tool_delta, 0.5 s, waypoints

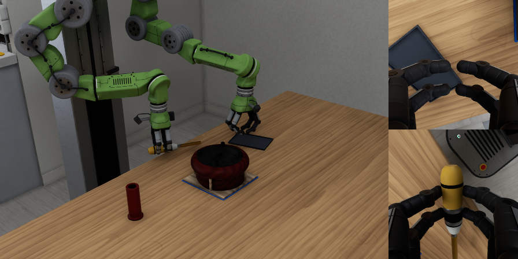R -153 844 1611, 1 100 -1, -27 1 96, 22, tips 19 -20 145, 18 18 144, -18 19 144, -18 -20 145. L 144 821 1661, -6 100 -5, -89 -8 -45, 7, tips 18 11 131, 18 -11 131, -18 -11 131, -18 11 131. Base. Camera 883, -2 43 90, 100 4 0

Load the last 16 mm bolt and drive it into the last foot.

R507501507500500500485t500527487i500463479m500463479r500540476 L465561530504495415505t500502500i500498500m500498500r500502500 B500500500
